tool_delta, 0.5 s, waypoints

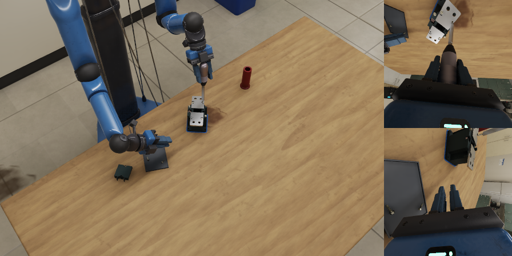R -110 1277 847, 73 55 39, 50 -83 24, 14. L 43 1104 1039, 20 88 -43, 91 -1 41, 39. Base. Camera 1359, -1 81 58, 100 1 0

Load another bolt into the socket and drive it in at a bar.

R492492498523514427496 L500499500500500500462
